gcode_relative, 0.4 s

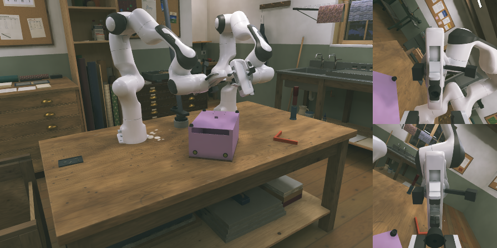R 449 -10 370, 0 100 -1, 87 0 50, 20. L 449 56 370, 0 -100 0, -50 0 87, 36. Camera 1519 -845 592, -82 48 -32, 51 86 -3

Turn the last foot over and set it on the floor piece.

T1 G91 G1 X0.0 Y0.0 Z0.0 A0.0 B0.0 C0.0 S16.4
T2 G91 G1 X0.7 Y-25.6 Z0.0
